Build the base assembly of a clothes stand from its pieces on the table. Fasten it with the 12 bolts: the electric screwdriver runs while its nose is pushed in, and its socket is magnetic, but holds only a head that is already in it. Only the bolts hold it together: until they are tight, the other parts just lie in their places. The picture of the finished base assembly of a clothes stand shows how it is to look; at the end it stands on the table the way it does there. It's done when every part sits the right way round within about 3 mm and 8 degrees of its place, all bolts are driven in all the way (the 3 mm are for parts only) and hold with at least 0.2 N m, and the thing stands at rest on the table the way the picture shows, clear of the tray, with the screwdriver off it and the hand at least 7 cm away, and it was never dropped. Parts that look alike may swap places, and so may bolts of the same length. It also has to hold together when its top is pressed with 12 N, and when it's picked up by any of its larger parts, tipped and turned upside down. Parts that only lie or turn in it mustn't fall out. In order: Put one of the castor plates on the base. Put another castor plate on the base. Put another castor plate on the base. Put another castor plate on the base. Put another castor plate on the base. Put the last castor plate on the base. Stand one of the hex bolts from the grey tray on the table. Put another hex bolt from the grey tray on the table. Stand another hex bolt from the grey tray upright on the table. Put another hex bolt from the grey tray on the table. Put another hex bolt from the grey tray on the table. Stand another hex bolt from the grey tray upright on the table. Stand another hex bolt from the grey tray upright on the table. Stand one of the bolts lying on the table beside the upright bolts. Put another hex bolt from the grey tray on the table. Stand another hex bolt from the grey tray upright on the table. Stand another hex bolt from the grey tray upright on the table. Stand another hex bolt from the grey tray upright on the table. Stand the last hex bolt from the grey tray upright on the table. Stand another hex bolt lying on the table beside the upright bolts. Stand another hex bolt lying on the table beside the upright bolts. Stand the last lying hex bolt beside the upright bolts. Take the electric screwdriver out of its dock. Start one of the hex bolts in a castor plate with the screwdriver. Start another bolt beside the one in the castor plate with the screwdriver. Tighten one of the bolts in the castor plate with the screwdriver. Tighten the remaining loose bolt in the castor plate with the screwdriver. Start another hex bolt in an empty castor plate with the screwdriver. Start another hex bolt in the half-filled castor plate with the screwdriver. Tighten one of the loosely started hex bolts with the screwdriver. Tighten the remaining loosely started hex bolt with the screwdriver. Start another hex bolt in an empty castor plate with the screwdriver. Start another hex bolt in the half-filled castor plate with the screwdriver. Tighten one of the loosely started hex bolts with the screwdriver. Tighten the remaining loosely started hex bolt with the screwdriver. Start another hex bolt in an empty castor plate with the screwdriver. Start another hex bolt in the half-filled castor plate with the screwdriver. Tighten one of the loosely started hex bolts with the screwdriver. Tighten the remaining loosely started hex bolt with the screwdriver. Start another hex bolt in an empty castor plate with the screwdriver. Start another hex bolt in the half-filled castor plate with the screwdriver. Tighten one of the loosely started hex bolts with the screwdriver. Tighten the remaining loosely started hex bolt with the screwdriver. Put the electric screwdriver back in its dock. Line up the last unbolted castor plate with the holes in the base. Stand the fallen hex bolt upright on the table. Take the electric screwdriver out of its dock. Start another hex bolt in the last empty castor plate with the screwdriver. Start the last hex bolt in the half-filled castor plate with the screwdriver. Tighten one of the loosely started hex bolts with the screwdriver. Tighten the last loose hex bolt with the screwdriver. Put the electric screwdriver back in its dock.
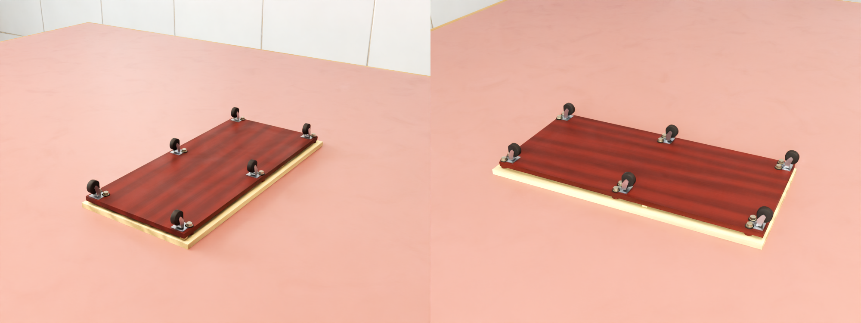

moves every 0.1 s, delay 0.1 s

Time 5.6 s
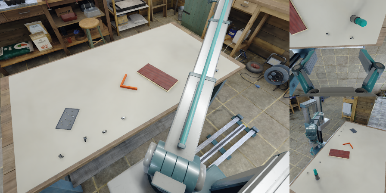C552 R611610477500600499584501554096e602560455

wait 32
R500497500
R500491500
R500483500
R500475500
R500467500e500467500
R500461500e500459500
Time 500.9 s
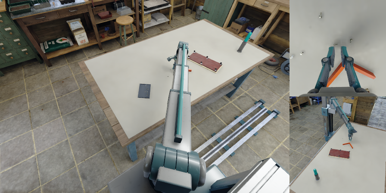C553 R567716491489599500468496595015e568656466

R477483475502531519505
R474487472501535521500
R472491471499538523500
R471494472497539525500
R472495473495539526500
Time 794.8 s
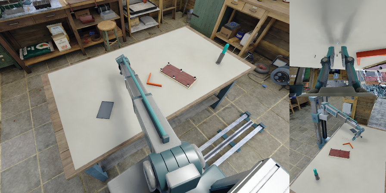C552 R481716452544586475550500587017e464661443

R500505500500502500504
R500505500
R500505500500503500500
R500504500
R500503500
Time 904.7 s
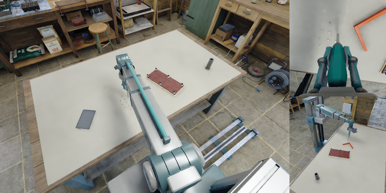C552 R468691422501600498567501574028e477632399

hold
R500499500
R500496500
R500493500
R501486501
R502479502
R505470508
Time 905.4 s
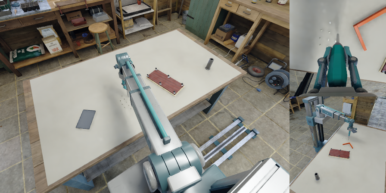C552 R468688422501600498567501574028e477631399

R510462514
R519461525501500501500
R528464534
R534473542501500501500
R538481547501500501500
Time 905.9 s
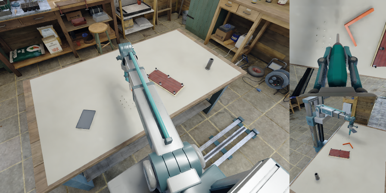C552 R475675430500600499567501574028e481620405

R539488550501500501500
R540493551502500501500
R540496551502500501500
R540498552502500501500
R540499552
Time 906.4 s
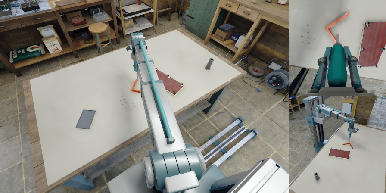C552 R490671449498600500567501574028e494615422

R540499551501500501500
R540502549501500501500
R540506547502500501500
R536512542
R531517537
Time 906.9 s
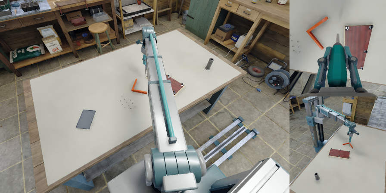C552 R505672469496600502567501574028e508616441

R523521528501500501500
R516523519
R509518511
hold
hold
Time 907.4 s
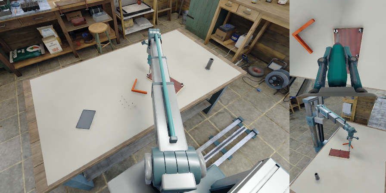C552 R513680478495600503567501574028e517623451

hold
hold
hold
hold
hold
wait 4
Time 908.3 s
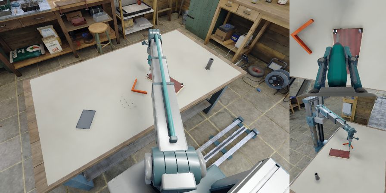C552 R513681479495600503567501574028e517624452

hold
hold
hold
hold
hold
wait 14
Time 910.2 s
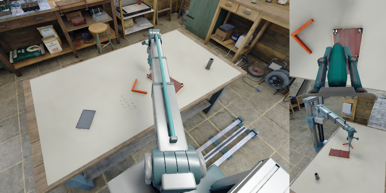C552 R513681479495600503567501574028e517624452

hold
hold
hold
hold
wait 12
R500501500
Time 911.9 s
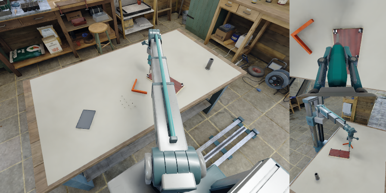C552 R513681479495600503567501574028e517624452

R499506499
R498514497
R497518496499500500500
R497515497
hold
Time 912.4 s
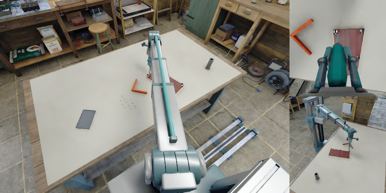C552 R512684478495600502567502574028e517627451

hold
hold
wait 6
R500500500
R500502500
R500505500
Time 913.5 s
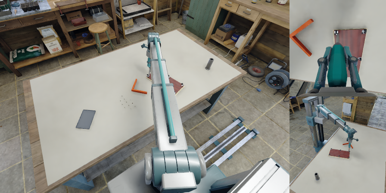C552 R512686478495600502567502574028e516629451

R500507500
R500507500
R500505500
R500499500
hold
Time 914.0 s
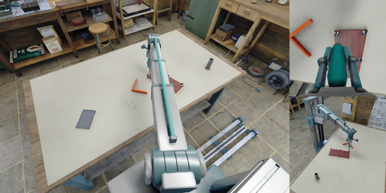C552 R512688478495600502567502574028e516630452

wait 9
R500500500
R500500501
R500501501
R499501501
hold
hold
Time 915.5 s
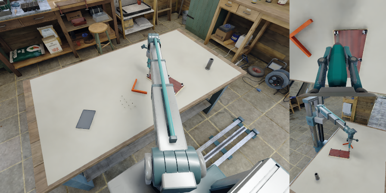C552 R512688478495600501567502574028e516630452

R500500500
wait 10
R500501500
R500502500
R500504500
R500506500
hold
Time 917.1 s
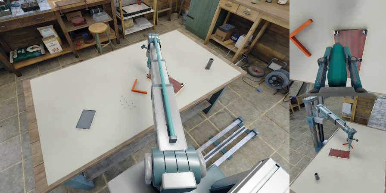C552 R512688478495600502567502574028e516630452

R500505501
hold
hold
hold
hold
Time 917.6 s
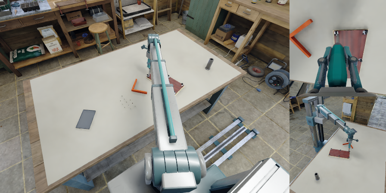C552 R512689478495600502567502574028e516631452

hold
hold
hold
hold
R500502500
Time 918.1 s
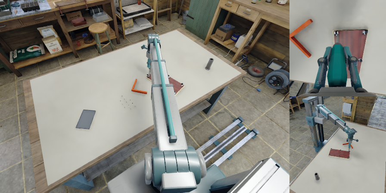C552 R512689478495600502567502574028e516631452

R500501500
R500499501
R500498501
hold
hold
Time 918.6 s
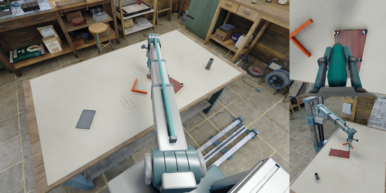C552 R512688478495600501567502574028e516630452

hold
hold
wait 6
R501500499502500501500
R503500498502500502500
R505501498503500505500
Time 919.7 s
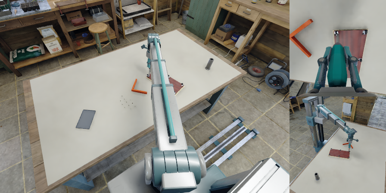C552 R512688478495600501567502574028e516630452

R509501499501500508500
R512501502499500511500
R514502503498500513500
R515503502498500514500
R515503500500499514500
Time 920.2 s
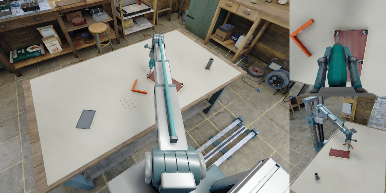C552 R516689478484599502567510574028e525631452

R516504499501500514500
R515504499502500513500
R513504499502500512500
R510503499501500510500
R508502499501500507500
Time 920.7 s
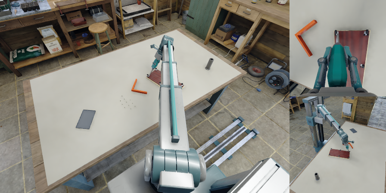C552 R521690478466594502563521574028e539635451

hold
R503500499
R502498499500500501500
R502496499
hold
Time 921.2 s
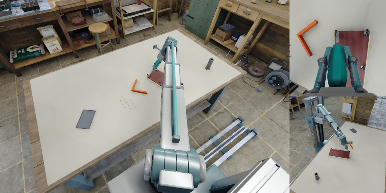C552 R523691477460592503562525574028e544636451

hold
hold
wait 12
R501493499
R502483498
R497473490500500498500
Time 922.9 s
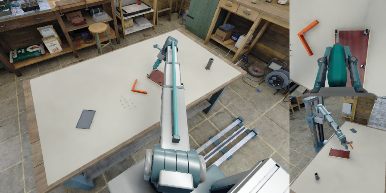C552 R524689477460592503562525574028e544636451

R487468479500500496500
R474471466499500494500
R463478457499500492500
R456487452499500491500
R453492450499500491500
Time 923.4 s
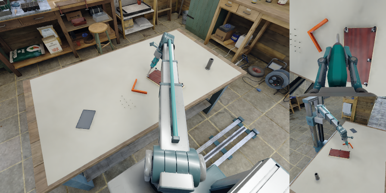C552 R516679467466594502564521574028e536626442

R452496448499500490500
R453498448499500490500
R453499448498500489500
R452500449498500490500
R452500449498500490500
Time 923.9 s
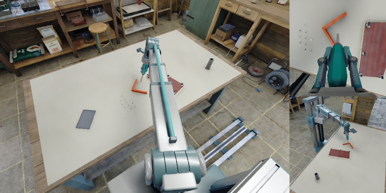C552 R498678447480598501566513574028e514622423

R452501449499500490500
R454503449499500490500
R455505451499500491500
R460510455499500492500
R466516461499500493500
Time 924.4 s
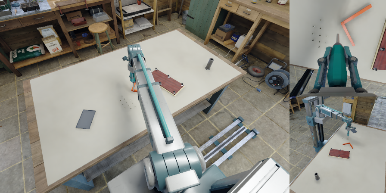C552 R480679427494600500567504574028e492622404

R474521470499500495500
R481523478499500496500
R489519487
R494512493
hold
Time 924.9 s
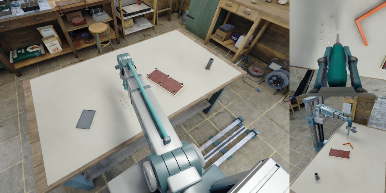C552 R471687417501600499567500574028e480628394

hold
hold
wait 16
R501500498
R503503495
R505505492500500499500
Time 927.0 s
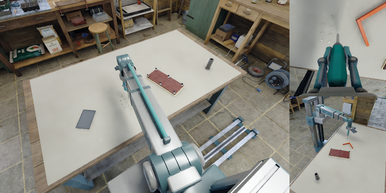C552 R470688416501600499567501574028e479630393

R505505493
hold
hold
hold
hold
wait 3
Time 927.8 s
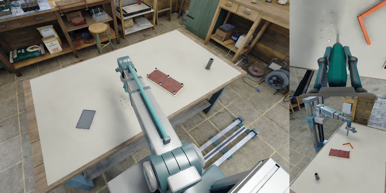C552 R472689414502600499567500574028e480631391

hold
hold
hold
R500500500499500500500
R499500501498500499500
R499500502
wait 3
